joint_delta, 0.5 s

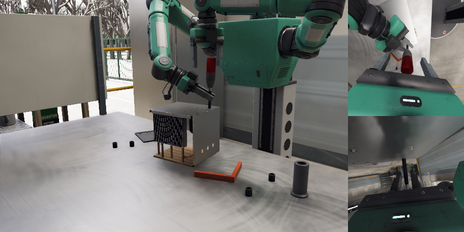R joints 119 0 -146 90 -146 -57 -125, 497 108 232, -51 70 -51, -82 -57 5, 25. L joints 110 33 -91 109 -71 94 147, 505 98 353, -1 -1 -100, -94 33 0, 86. Torso joints 615. Camera 1343 864 438, -64 -73 -24, -75 67 -3

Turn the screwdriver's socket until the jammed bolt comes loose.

R511530512559544594494500 L500500500501500500501500
